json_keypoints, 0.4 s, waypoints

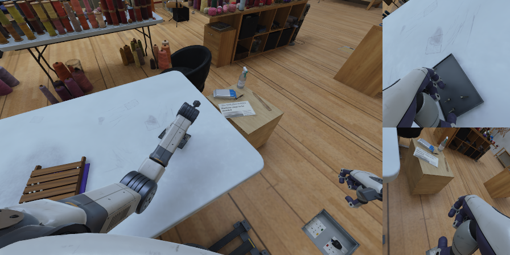R 421 -448 129, 0 0 -100, 100 0 0, 26, tips 16 18 107, 16 76 107, 6 44 75, -10 40 66, -21 39 59. L 593 176 31, -6 -20 -98, -29 -93 21, 35, tips 16 -12 112, 16 -81 113, 6 -43 74, -10 -40 66, -22 -39 59. Base. Head 12 49. Camera 126 16 683, 64 14 -76, 21 -98 0
{"right": {"points": [420.9, -448.1, 248.8, 397.6, -447.8, 128.8, 444.0, -448.0, 128.8], "thumb": [16.3, 18.3, 106.7], "index": [16.2, 75.8, 107.5], "middle": [6.4, 43.6, 74.5], "ring": [-9.9, 40.3, 65.9], "little": [-21.1, 38.9, 59.5]}, "left": {"points": [600.1, 200.7, 148.8, 584.9, 150.7, 37.3, 600.8, 202.0, 25.7], "thumb": [15.5, -12.2, 112.4], "index": [15.5, -80.9, 113.0], "middle": [6.1, -43.4, 74.1], "ring": [-10.3, -39.9, 65.8], "little": [-21.5, -39.2, 59.3]}, "base": [0.0, 0.0, 0.000], "head": [0.211, 0.862]}

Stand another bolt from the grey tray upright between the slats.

{"right": {"points": [420.6, -448.2, 248.9, 397.4, -447.9, 128.9, 443.6, -448.0, 128.9], "thumb": [16.5, 18.1, 106.8], "index": [16.2, 75.9, 107.4], "middle": [6.4, 43.7, 74.4], "ring": [-10.1, 40.6, 65.9], "little": [-20.9, 39.6, 60.1]}, "left": {"points": [585.8, 216.4, 155.6, 576.8, 187.0, 37.8, 588.7, 225.4, 34.3], "thumb": [15.5, -23.1, 110.0], "index": [16.2, -71.4, 111.0], "middle": [6.1, -43.5, 68.5], "ring": [-10.2, -40.2, 60.6], "little": [-20.5, -39.7, 55.5]}, "base": [0.0, -0.1, 0.000], "head": [0.209, 0.862]}
